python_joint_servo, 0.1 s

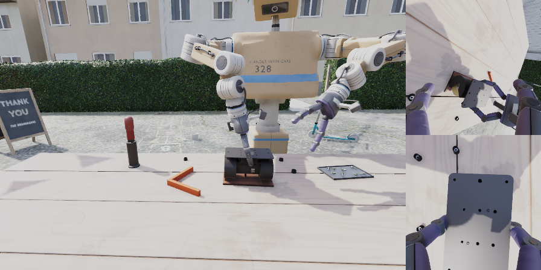R joints 90 21 -109 68 -62 20 144, 462 -172 91, -6 28 -96, 100 -5 -8, 77, tips 0 -45 146, 0 49 147. L joints 88 19 -101 84 -33 -3 -85, 514 -14 178, 32 -63 -70, 39 -59 71, 126, tips 0 75 146, 0 -74 147. Torso joints 507. Base. Camera 1150 -286 366, -96 -6 -28, -5 100 -2
right.servo_j([1.575, 0.361, -1.898, 1.182, -1.076, 0.342, 2.513])
right.gripper.move(0.077)
right.move_thumb(0.000, -0.045, 0.146)
right.move_index(0.000, 0.049, 0.147)
left.servo_j([1.529, 0.326, -1.754, 1.467, -0.568, -0.059, -1.484])
left.gripper.move(0.126)
left.move_thumb(0.000, 0.075, 0.146)
left.move_index(0.000, -0.074, 0.147)
torso.move(0.507)
base.move(0.000, 0.000, 0.000)

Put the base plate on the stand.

right.servo_j([1.573, 0.366, -1.897, 1.189, -1.075, 0.339, 2.513])
right.gripper.move(0.062)
right.move_thumb(0.000, -0.037, 0.146)
right.move_index(0.000, 0.034, 0.147)
